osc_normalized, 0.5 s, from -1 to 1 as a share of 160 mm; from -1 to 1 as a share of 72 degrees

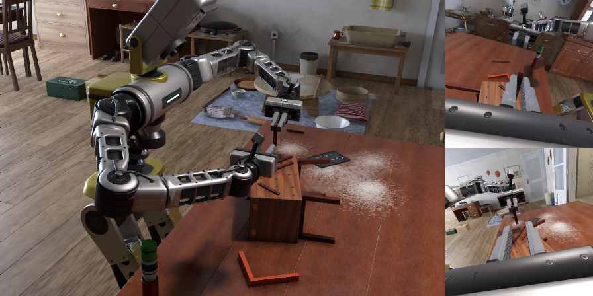R 409 -41 311, 0 100 -1, 100 0 0, 26. L 387 134 306, 7 -97 -25, -100 -8 1, 9. Base. Camera 767 -1263 885, -33 85 -41, 93 38 2

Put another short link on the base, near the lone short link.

[0.000, 0.000, 0.000, 0.000, 0.000, 0.000, 0.53, 0.115, -0.557, 0.268, -0.171, -0.009, -0.052, 1.00, 0.000, 0.000, 0.000]
